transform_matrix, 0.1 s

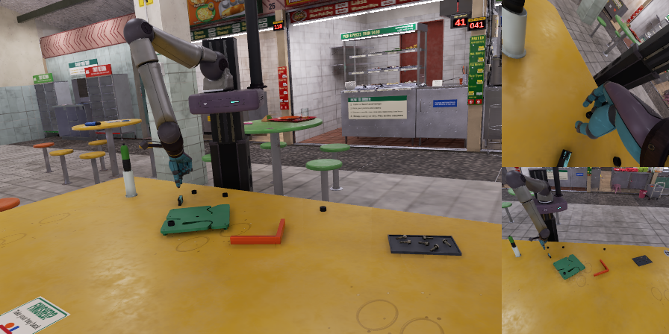R 276 -133 57, 0 2 -100, -99 -12 0, 20, tips 15 22 124, 15 70 125, 6 43 74, -10 40 66, -22 39 60. Base. Camera 1673 361 421, -96 -15 -22, -13 99 -8
matrix: 0.124 -0.992 -0.002 0.276 -0.992 -0.124 0.016 -0.133 -0.016 0.000 -1.000 0.057; gripper: 0.020; thumb: 0.015 0.022 0.124; index: 0.015 0.070 0.125; middle: 0.006 0.043 0.074; ring: -0.010 0.040 0.066; little: -0.022 0.039 0.060
base: 0.000 0.000 0.000

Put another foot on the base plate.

matrix: 0.029 -1.000 0.004 0.250 -1.000 -0.029 0.010 -0.096 -0.010 -0.004 -1.000 0.045; gripper: 0.021; thumb: 0.015 0.021 0.125; index: 0.015 0.071 0.126; middle: 0.006 0.043 0.075; ring: -0.010 0.040 0.065; little: -0.021 0.039 0.060
